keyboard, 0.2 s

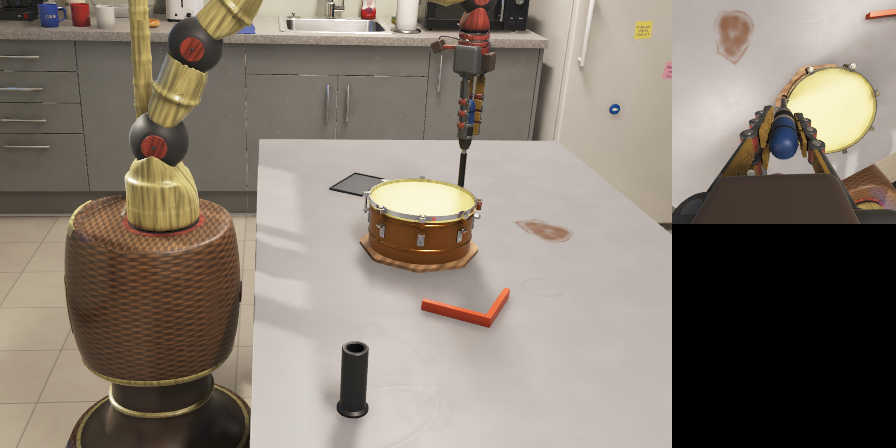R 298 438 1613, 1 100 0, -50 0 -86, 30. Base. Camera 694, 1 39 92, 100 -3 0

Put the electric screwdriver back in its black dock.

> r2 s1 x30
